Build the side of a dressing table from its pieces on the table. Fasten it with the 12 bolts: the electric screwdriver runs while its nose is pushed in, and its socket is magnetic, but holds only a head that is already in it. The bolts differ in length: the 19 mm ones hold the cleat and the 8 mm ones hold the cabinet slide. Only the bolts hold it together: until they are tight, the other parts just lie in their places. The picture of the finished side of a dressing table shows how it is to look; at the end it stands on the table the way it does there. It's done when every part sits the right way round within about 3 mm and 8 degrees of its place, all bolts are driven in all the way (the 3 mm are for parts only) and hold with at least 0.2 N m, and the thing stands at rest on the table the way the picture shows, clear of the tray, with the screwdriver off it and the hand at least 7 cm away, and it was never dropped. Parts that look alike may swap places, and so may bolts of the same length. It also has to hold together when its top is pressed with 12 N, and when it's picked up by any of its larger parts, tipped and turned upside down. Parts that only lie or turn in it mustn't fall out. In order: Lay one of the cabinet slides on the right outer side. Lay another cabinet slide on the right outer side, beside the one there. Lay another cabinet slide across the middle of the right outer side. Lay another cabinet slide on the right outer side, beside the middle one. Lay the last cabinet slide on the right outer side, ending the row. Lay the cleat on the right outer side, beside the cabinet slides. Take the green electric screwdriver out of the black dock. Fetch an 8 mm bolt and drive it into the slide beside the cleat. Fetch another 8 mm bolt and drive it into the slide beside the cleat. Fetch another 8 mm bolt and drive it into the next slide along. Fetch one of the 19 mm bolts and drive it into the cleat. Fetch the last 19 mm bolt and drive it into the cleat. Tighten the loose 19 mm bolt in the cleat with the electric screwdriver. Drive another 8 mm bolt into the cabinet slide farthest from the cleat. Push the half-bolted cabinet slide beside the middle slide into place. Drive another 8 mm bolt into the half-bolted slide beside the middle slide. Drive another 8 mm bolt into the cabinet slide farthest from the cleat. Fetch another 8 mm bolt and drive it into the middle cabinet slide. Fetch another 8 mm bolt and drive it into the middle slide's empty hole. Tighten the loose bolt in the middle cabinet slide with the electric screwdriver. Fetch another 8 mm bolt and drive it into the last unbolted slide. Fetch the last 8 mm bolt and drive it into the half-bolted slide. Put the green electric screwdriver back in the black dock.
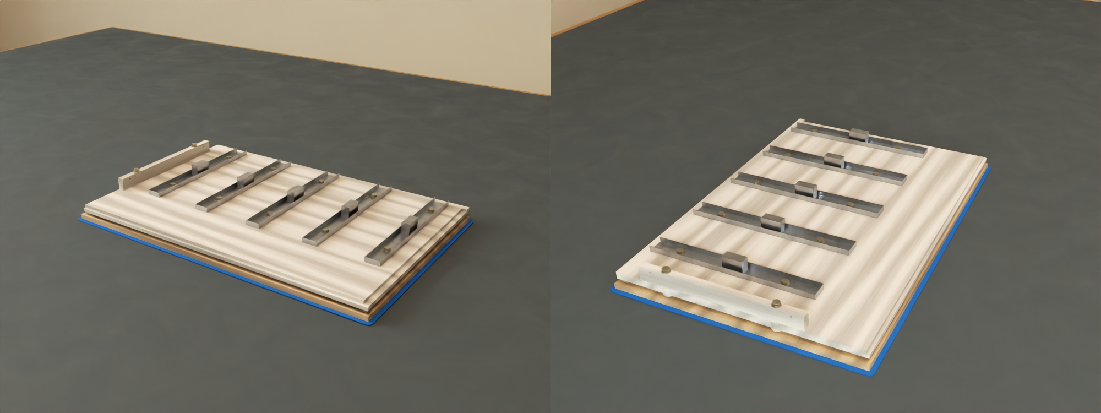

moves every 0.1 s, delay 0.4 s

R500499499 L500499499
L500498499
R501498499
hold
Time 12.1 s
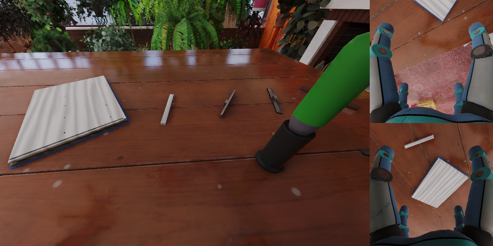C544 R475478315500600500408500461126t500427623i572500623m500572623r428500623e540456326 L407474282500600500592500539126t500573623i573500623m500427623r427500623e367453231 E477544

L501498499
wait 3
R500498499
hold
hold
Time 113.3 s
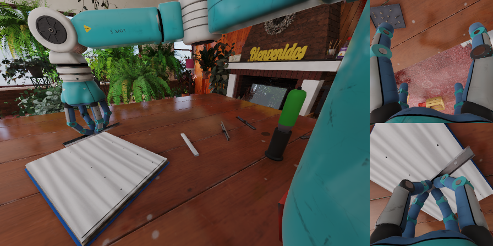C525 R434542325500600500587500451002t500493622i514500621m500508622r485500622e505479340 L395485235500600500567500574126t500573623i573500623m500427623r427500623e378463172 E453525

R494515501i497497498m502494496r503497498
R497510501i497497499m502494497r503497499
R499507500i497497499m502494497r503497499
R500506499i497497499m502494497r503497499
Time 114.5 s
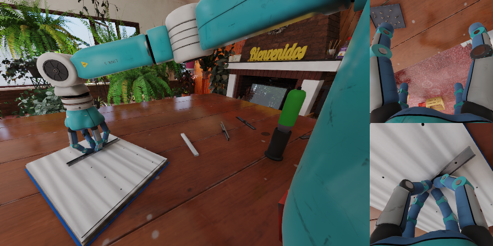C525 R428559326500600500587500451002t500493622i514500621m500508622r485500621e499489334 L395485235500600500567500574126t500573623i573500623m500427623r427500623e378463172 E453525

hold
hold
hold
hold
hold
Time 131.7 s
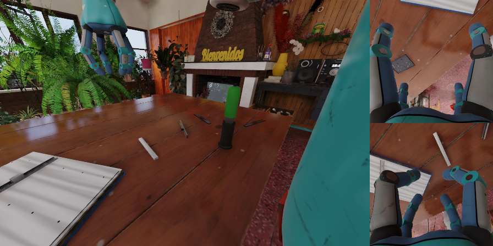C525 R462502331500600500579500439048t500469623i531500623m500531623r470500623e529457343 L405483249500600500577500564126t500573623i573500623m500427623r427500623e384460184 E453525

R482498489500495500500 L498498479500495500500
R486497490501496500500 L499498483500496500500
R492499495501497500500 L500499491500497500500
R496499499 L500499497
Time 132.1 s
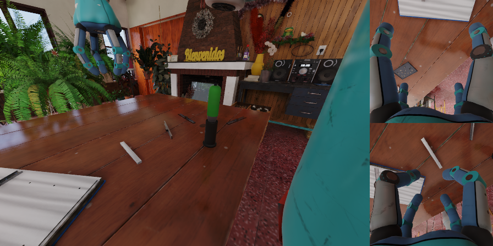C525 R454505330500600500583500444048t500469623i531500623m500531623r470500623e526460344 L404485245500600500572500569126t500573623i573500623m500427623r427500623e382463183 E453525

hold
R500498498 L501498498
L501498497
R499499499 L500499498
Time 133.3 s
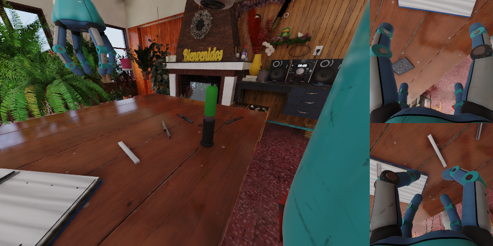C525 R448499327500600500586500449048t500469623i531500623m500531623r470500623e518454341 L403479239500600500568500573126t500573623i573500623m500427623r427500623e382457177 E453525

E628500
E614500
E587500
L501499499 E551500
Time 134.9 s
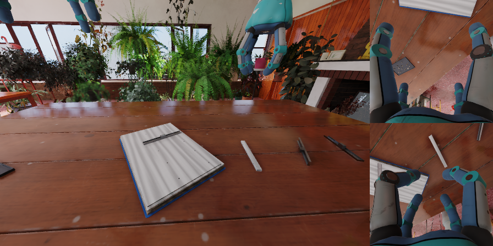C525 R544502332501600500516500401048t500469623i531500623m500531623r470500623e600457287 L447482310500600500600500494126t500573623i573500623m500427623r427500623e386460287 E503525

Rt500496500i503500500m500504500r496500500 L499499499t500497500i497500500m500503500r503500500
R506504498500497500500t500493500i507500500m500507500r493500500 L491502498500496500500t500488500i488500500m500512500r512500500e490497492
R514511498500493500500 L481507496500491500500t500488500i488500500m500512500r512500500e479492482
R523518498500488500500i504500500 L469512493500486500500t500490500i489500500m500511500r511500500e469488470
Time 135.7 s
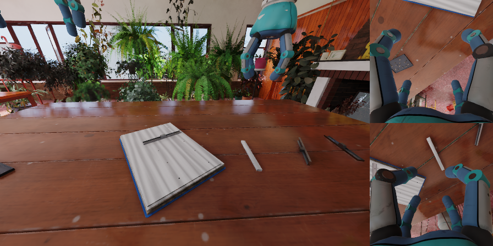C525 R549505332500600500523500403060t500463623i537500623m500537623r464500623e603458286 L442484309500600500600500503109t500561623i561500624m500439624r439500624e382458283 E503525

R536530497500481500500 L453519492500479500500t500493500i489500500m500511500r511500500
R537530497500481500500 L453519491500479500500t500492500i494500500m500506500r506500500
R537530497500481500500 L453519491500479500500t500491500i495500500m500505500r505500500
R536529498500482500500 L453518492500479500500t500491500i496500500m500504500r504500500
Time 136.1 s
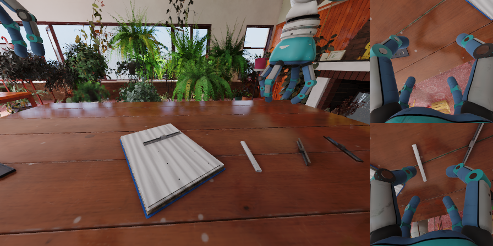C525 R563519330501600499549499413062t500462623i537500623m500538623r463500623e612464280 L421493305500600500594500534090t500554624i549500624m500451624r451500624e366455264 E503525

R535528499500482500500 L452518492500479501500t500499499i495500499m500505499r505500499
R531525499501483500500 L452520491500479501500t500488497i479500494m500521494r521500494
R525521498501486500500 L453520491500479500500t500477493i466500486m500534486r534500486
R515518499500492500500 L452519492500479500500t500475492i468500486m500532486r532500486
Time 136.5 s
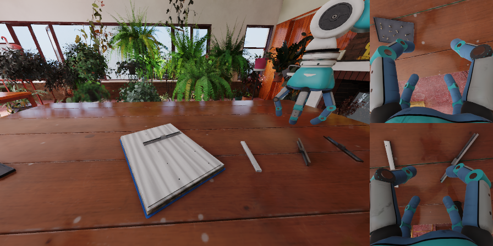C525 R579533329500600499572499431062t500462623i537500623m500538623r463500623e621471273 L400503301500600500578500562071t500544624i540500624m500460624r460500624e357453245 E503525

R506514500 L452519493501479500500t500507503i516500505m500484505r484500505
R501508500 L452519492500478500500
R500501499 L452519492500479501500t500516505
L453519492500479501500
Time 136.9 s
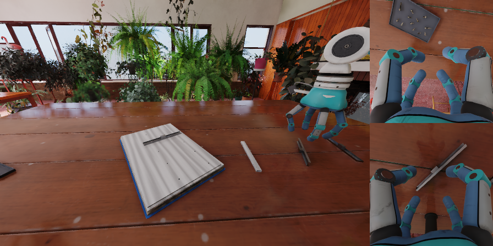C525 R592544329500600500586500449062t500462623i537500623m500538623r463500623e626476268 L378512298500600500554500584028t500526619i515500616m500485616r485500616e356448231 E503525

L453520492500479500500
L453520492500479500500
L453520492500479501500
L453519492500479501500
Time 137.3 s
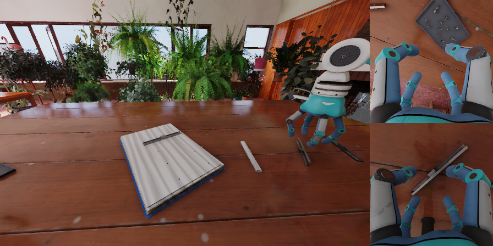C525 R592548329500600499586499449062t500462623i537500623m500538623r463500623e626478268 L357521294500600500524500597059t500537623i535500623m500465623r465500623e356446225 E503525

L452520492501479500500
L452520492501479500500
L455519492500480501500
L460518492500481501500
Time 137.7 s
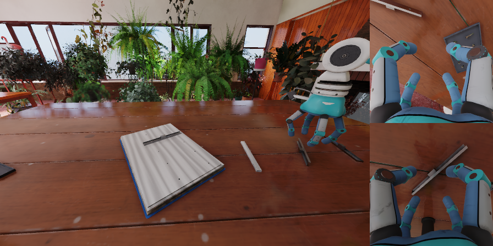C525 R592547329500600500586500449062t500462623i537500623m500538623r463500623e626478268 L336531291500600499492501600062t500538623i537500623m500463623r463500623e356448227 E503525

L465516493500484501500
L477514495500490500500
L490513498500496500500
L497508499500499501500
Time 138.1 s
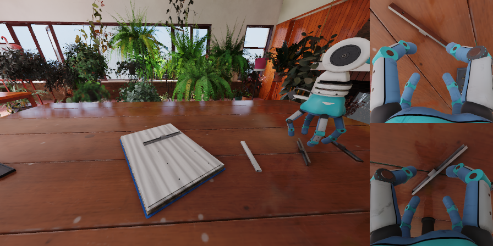C525 R592547329500600500586500449062t500462623i537500623m500538623r463500623e627478268 L316540288500600500461500592062t500538623i537500623m500463623r463500623e354456232 E503525

hold
hold
hold
hold
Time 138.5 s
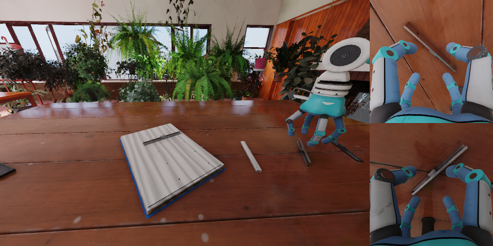C525 R592547329500600499586499449062t500462623i537500623m500538623r463500623e627478268 L307547286500600500449501586062t500538623i537500623m500463623r463500623e353465238 E503525

hold
hold
hold
hold
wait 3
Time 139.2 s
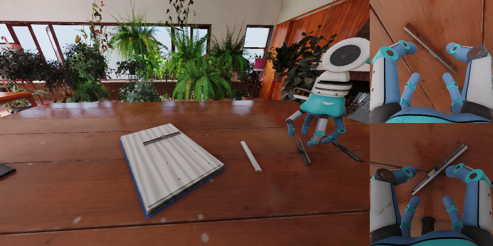C525 R592547329500600499586499449062t500462623i537500623m500538623r463500623e626478268 L307548286500600500449500586062t500538623i537500623m500463623r463500623e353465238 E503525

hold
hold
hold
hold
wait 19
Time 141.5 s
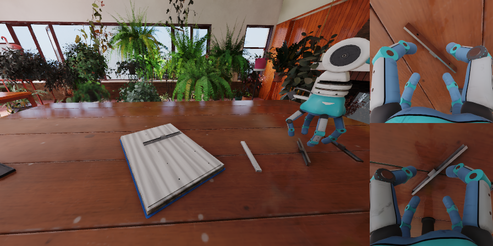C525 R592547329500600499586499449062t500462623i537500623m500538623r463500623e626478268 L307547286500600500449500586062t500538623i537500623m500463623r463500623e353465238 E503525

hold
hold
hold
hold
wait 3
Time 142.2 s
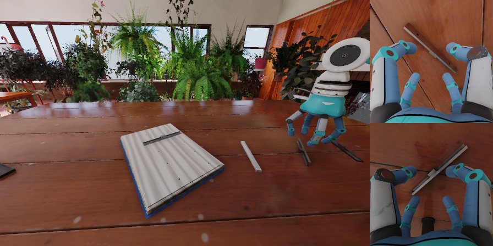C525 R592547329500600499586499449062t500462623i537500623m500538623r463500623e626478268 L307547286500600500449500586062t500538623i537500623m500463623r463500623e353465238 E503525

hold
hold
hold
hold
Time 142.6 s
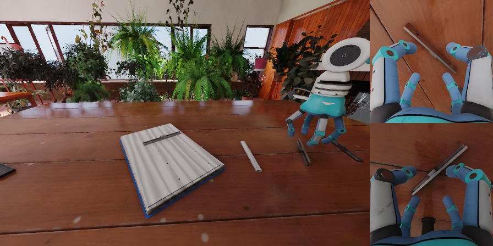C525 R592547329500600499586499449062t500462623i537500623m500538623r463500623e626478268 L307547286500600500449500586062t500538623i537500623m500463623r463500623e353465238 E503525

hold
hold
hold
hold
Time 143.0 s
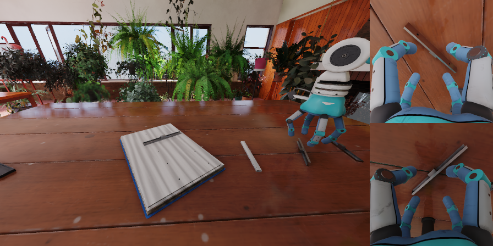C525 R592547329500600499586499449062t500462623i537500623m500538623r463500623e626478268 L307547286500600500449500586062t500538623i537500623m500463623r463500623e353465238 E503525

hold
hold
hold
hold
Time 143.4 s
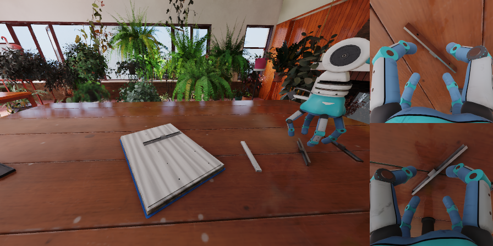C525 R592547329500600499586499449062t500462623i537500623m500538623r463500623e626478268 L307547286500600500449500586062t500538623i537500623m500463623r463500623e353465238 E503525

hold
hold
hold
hold
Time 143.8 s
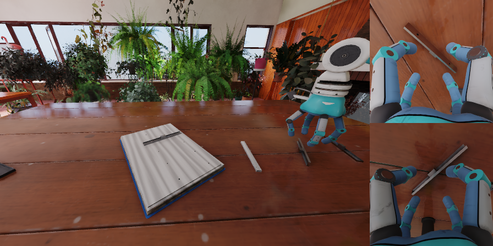C525 R592547329500600499586499449062t500462623i537500623m500538623r463500623e626478268 L307547286500600500449500586062t500538623i537500623m500463623r463500623e353465238 E503525

hold
hold
hold
hold
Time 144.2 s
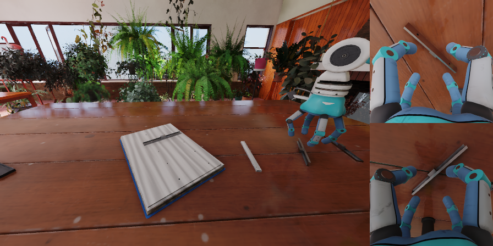C525 R592547329500600499586499449062t500462623i537500623m500538623r463500623e626478268 L307547286500600500449500586062t500538623i537500623m500463623r463500623e353465238 E503525

hold
hold
hold
hold
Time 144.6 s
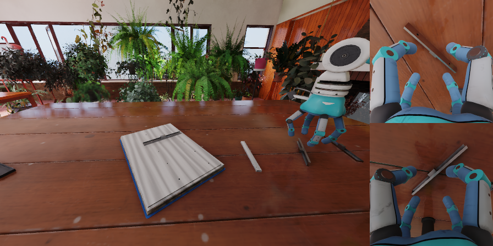C525 R592547329500600499586499449062t500462623i537500623m500538623r463500623e626478268 L307547286500600500449500586062t500538623i537500623m500463623r463500623e353465238 E503525

hold
hold
hold
hold
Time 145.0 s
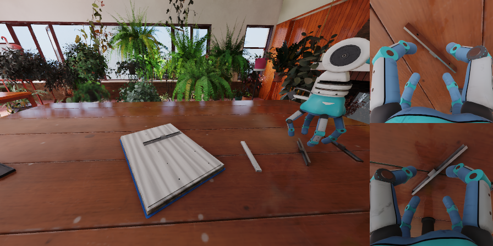C525 R592547329500600499586499449062t500462623i537500623m500538623r463500623e626478268 L307547286500600500449500586062t500538623i537500623m500463623r463500623e353465238 E503525

hold
hold
hold
hold
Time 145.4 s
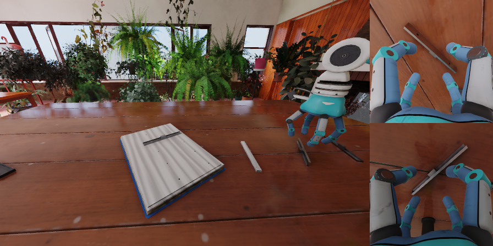C525 R592547329500600499586499449062t500462623i537500623m500538623r463500623e626478268 L307547286500600500449500586062t500538623i537500623m500463623r463500623e353465238 E503525

hold
hold
hold
hold
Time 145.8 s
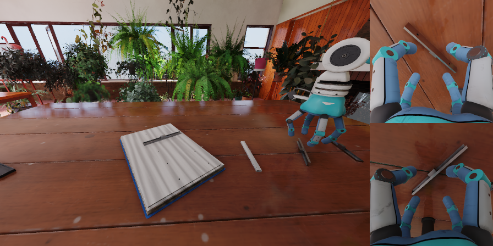C525 R592547329500600499586499449062t500462623i537500623m500538623r463500623e626478268 L307547286500600500449500586062t500538623i537500623m500463623r463500623e353465238 E503525

hold
hold
hold
L500500502t500505500i505500500m500495500r494500500
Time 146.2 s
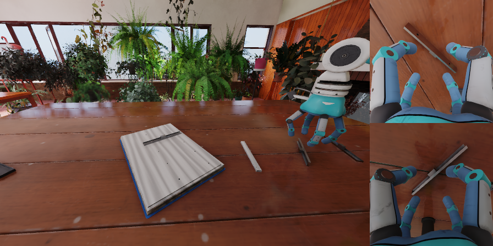C525 R592547329500600499586499449062t500462623i537500623m500538623r463500623e626478268 L307547286500600500449500586062t500538623i537500623m500463623r463500623e353465238 E503525

L503503510e502505511
L506507518
L507509521r498500500
L506512517
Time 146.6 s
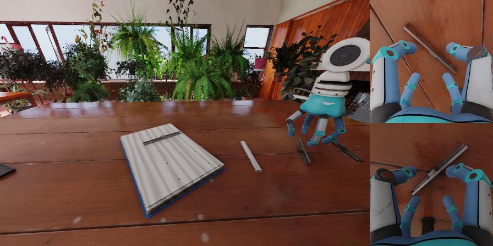C525 R592547329500600499586499449062t500462623i537500623m500538623r463500623e626478268 L307548286500600500449500586062t500538623i537500623m500463623r463500623e353465238 E503525

L503515510i501500500m500499500
L500515504
L498511503
L497505505
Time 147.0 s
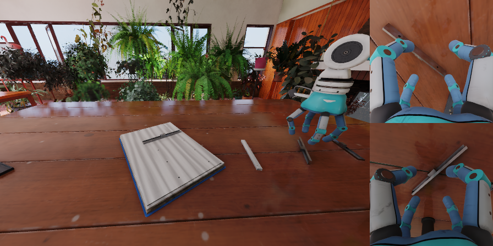C525 R593547330500600500586499449062t500462623i537500623m500538623r463500623e628478268 L311551295500600500449500586071t500543623i542500623m500458623r457500623e355469244 E503525

L496501506
L495498508
L495497508
L496497508
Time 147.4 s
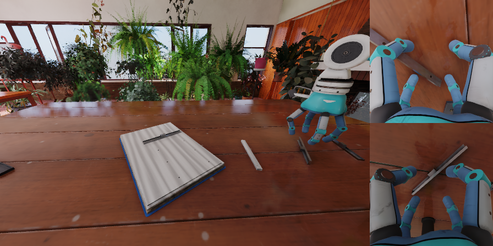C525 R593547330500600500586499449062t500462623i537500623m500538623r463500623e628478269 L311558298500600500449500586072t500543623i542500623m500458623r457500623e356475249 E503525

L496495507
L496492505t500495500i495500500m500505500r505500500
L498486500t500493499i490500499m500510499r510500499
L500482492t500481495i473500492m500527492r527500492
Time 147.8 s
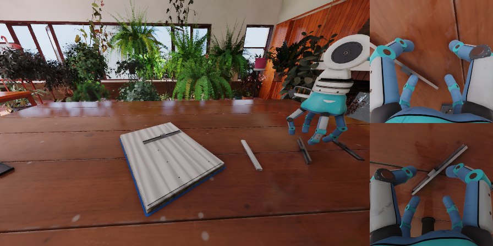C525 R593547330500600499586499449062t500462623i537500623m500538623r463500623e628478268 L308557302500600500449500586072t500543623i542500623m500458623r457500623e359480254 E503525

L500483480t500499500i499500500m500501500r501500500
L501489474
L502492476
L502494483i506500501m500494501
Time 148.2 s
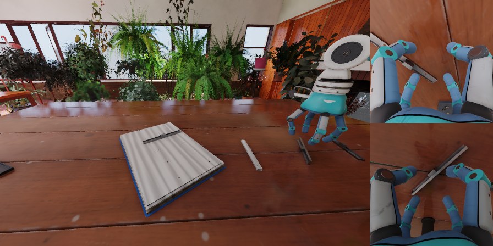C525 R593547330500600499586499449062t500462623i537500623m500538623r463500623e628478268 L307554303500600500449500586060t500537623i536500623m500464623r464500623e360482258 E503525

L501496491
hold
hold
hold
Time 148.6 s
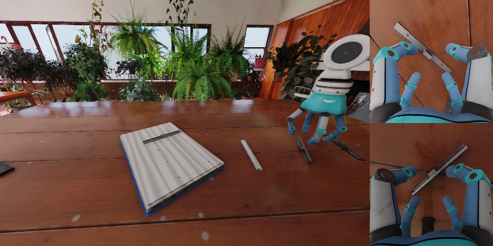C525 R593547330500600499586499449062t500462623i537500623m500538623r463500623e628478269 L308549293499600500449500586060t500537623i536500623m500464623r464500623e355470246 E503525

hold
hold
hold
hold
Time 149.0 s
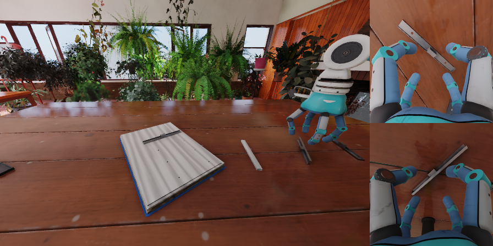C525 R593547330500600499586499449062t500462623i537500623m500538623r463500623e628478269 L308549292500600500449500586062t500538623i537500623m500463623r463500623e355469244 E503525

hold
hold
hold
hold
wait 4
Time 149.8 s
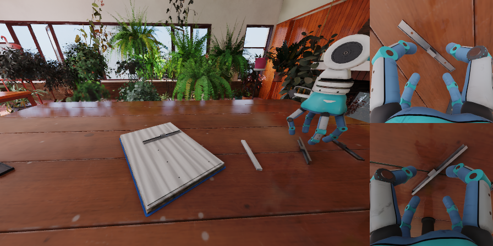C525 R593547330500600499586499449062t500462623i537500623m500538623r463500623e628478269 L308549292500600500449500586062t500538623i537500623m500463623r463500623e355469244 E503525

hold
hold
hold
hold
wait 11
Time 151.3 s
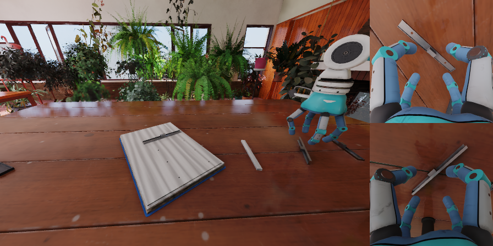C525 R593547330500600499586499449062t500462623i537500623m500538623r463500623e628478269 L308549292500600500449500586062t500538623i537500623m500463623r463500623e355469244 E503525

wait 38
L500501500t500494500i494500500m500506500r506500500
L500508500t500488500i488500500m500512500r512500500
L500514500t500488500i488500500m500512500r512500500
L500515500t500489500i488500500m500512500r512500500
L500514500t500496499i494500498m500506498r506500498
L500512500t500494498i490500497m500510497r510500497
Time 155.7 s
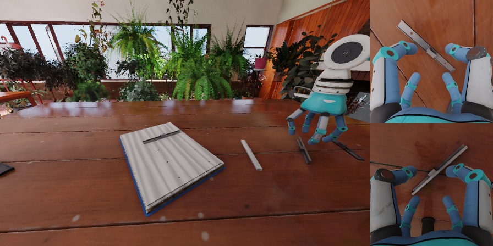C525 R593547330500600499586499449062t500462623i537500623m500538623r463500623e628478269 L308550292500600500449500586056t500534623i535500623m500465623r465500623e355469244 E503525

L500509500t500494498i491500497m500509497r509500497
hold
L500499499t500497499
Lt500503502i505500503m500495503r495500503
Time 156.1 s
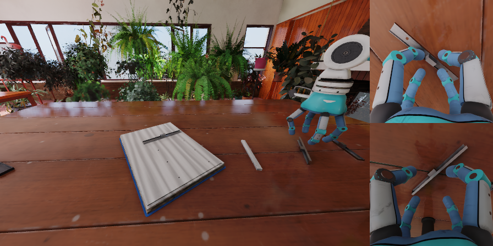C525 R593547330500600499586499449062t500462623i537500623m500538623r463500623e628478269 L308557292500600500449500586032t500523623i522500622m500478622r478500622e355473246 E503525

Lr494500503
Lt500502502i503500502m500497502r497500502
Lt500496501i496500501m500504501r504500501
Lt500495500m500505500
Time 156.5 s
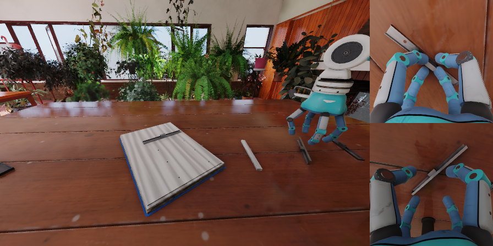C525 R593547330500600499586499449062t500462623i537500623m500538623r463500623e628478269 L308559293500600500449500586019t500517621i515500620m500485620r485500620e356475247 E503525

Lt500494500i495500500m500505500r505500500
Lt500494500i494500500m500506500r506500500
Lt500495500i494500500m500505500r506500500
Lt500494500i499500500m500506500r501500500
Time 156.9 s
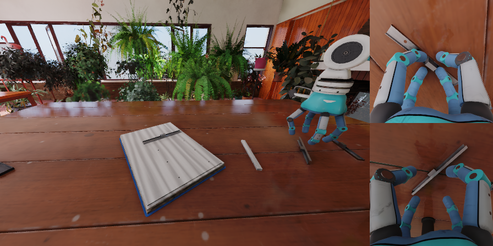C525 R593547330500600499586499449062t500462623i537500623m500538623r463500623e628478269 L308559293500600500449500586022t500518624i518500624m500482623r482500623e356475247 E503525

Lt500494500i499500499m500501500
Lt500494499m500500499
Lt500498498i491500496m500507496r510500496
Lt500496496i487500494m500512494r514500494
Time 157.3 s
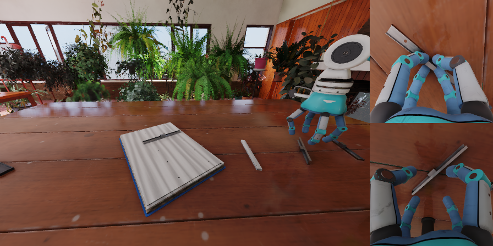C525 R593547330500600499586500449062t500462623i537500623m500538623r463500623e628478269 L308559293500600500449500586010t500511623i514500625m500488624r486500625e355475247 E503525

Lm500510496
Lm500507497r512500495
Lm500507497
hold
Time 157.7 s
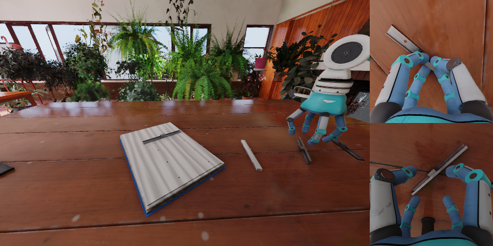C525 R593547330500600499586500449062t500462623i537500623m500538623r463500623e628478269 L308559293500600500449500586005t500508623i514500624m500490623r486500624e355475246 E503525

Lr512500494
Lt500497499
hold
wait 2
Lr512501494
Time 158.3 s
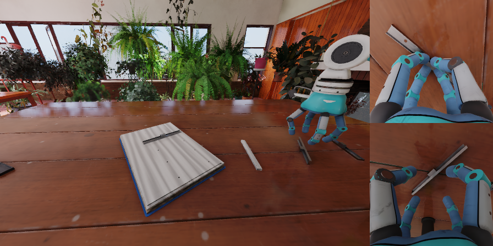C525 R593547330500600499586500449062t500462623i537500623m500538623r463500623e628478269 L308559293500600500449500586003t500507622i513500624m500491623r487500624e355475247 E503525

Lr513501494
Li488501495r513501494
Li488501495r513501494
Li488501494r513501493
Li488501494r513501493
Li487501494r513501493
